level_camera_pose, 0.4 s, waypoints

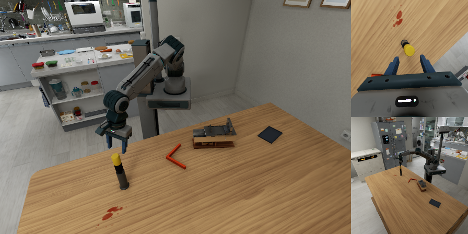R -257 555 545, -18 98 -5, -93 -16 32, 58. Base. Camera 811, -1 59 81, 100 2 0
R436639386482598495407484532058 B500500500

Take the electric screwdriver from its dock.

R432642383500600500408500538058
